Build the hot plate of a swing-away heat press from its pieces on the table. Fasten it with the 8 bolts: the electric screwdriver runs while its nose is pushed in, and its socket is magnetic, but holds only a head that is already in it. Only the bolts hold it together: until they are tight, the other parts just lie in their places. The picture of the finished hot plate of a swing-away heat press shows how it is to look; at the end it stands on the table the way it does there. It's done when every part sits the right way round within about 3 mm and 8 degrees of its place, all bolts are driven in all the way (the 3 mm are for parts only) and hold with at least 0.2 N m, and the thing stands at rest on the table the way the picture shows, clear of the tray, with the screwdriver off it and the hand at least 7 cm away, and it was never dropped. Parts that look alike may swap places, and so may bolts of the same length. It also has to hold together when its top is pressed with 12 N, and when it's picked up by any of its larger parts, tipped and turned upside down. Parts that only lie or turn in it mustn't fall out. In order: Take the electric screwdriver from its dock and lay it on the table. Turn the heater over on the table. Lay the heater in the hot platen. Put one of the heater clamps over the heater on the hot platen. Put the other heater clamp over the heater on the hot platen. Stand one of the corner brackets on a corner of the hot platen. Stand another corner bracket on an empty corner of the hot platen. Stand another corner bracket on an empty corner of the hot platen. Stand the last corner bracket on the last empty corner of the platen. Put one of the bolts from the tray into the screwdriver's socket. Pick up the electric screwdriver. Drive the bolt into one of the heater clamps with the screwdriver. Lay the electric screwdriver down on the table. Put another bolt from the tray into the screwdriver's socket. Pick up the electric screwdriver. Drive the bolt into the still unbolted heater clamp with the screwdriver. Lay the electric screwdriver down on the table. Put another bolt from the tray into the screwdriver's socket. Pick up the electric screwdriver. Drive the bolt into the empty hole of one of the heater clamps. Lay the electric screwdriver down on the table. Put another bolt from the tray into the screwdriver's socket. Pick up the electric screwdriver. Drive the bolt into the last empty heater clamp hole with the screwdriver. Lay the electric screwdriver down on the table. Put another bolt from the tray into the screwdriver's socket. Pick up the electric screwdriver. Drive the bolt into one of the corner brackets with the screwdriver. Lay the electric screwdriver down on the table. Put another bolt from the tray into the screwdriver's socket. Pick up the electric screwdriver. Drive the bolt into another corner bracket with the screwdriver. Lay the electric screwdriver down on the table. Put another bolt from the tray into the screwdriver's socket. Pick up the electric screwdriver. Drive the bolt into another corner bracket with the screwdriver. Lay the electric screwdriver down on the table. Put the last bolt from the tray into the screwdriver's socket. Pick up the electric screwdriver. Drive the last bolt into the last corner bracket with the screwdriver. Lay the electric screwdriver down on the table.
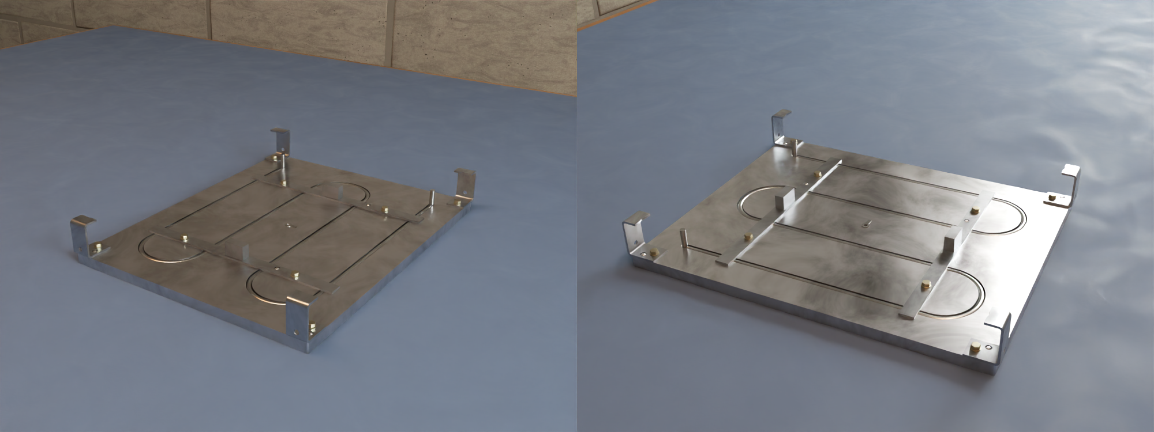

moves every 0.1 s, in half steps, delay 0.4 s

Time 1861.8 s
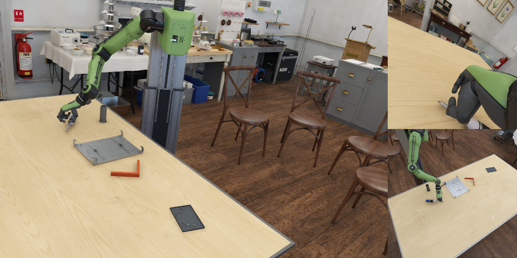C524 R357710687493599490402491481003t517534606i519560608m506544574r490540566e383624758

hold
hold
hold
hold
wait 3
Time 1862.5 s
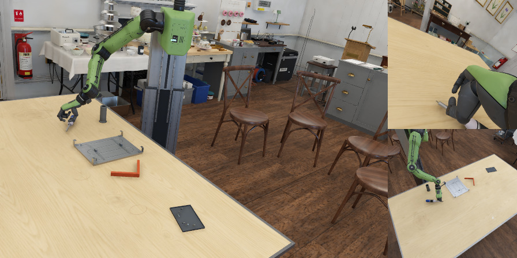C524 R356710687492599490402490481003t517534606i519560608m506544574r490540566e382623759

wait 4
Rt501499501i499501502m500500501
Rt501494507i499509510m500501507
Rt501481517i499524517m499508530
Rt498463517i502537514m498536547
Rt498463509i504534505m500558540
Rt498475500i506519498m501552519
Rt499489497m502529502
Rm501510499
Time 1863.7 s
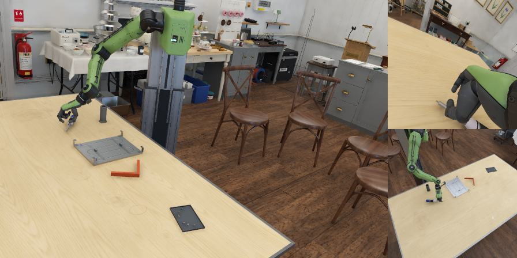C524 R356710687492599490402490481016t518527615i517572620m506544586r490540566e382623759

Ri501504499
hold
hold
hold
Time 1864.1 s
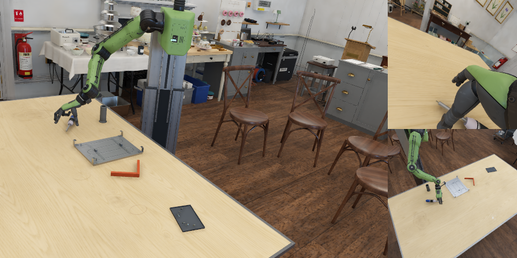C524 R356710687492599490402490481096t516490624i523602625m506603625r490540566e382623759

hold
hold
hold
hold
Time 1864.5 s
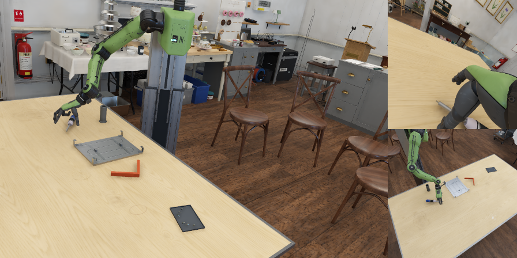C524 R356710687492599490402490481096t515488623i523605625m506606625r490540566e382623759

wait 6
Rt500506502i500497501m500497501
R496488511502498502500t500517502i500489501m500488500
R491472527503494507500i500488500m500488500
R489464555507492509500t499511500i500490500m500489500
R488466579510494510500t499508499i500491499m500488500
R492486594511500506500t500505500i500497500m500496500
R494512596508508499500t501520499i500489500m500490499r500500498
